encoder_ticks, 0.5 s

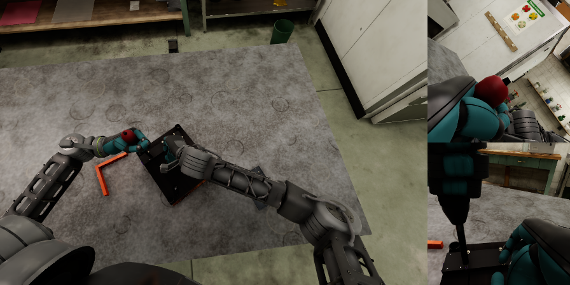R joints 52 3 -91 95 32 -48 72, 326 267 93, -30 39 -87, 80 61 0, 7, tips 18 31 106, 18 63 108, 6 44 74, -10 40 66. L joints -47 33 28 124 135 -64 -3, 284 256 246, -18 -98 2, -98 18 0, 0, tips 35 -64 103, 20 -38 68, 5 -37 67, -10 -34 61. Torso joints 358. Base. Camera 211 22 736, 33 14 -93, 40 -92 0
2639,2085,1018,3129,2410,1500,2872,7,18,31,106,18,63,108,6,44,74,-10,40,66,1515,2424,2372,3463,3585,1316,2009,0,35,-64,103,20,-38,68,5,-37,67,-10,-34,61,358,0,0,2048

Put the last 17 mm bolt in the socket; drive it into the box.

2639,2085,1018,3128,2411,1500,2872,7,18,32,107,18,63,108,6,44,74,-10,40,65,1517,2425,2372,3460,3582,1314,2006,0,35,-66,102,21,-47,57,6,-44,58,-10,-43,54,358,0,0,2048
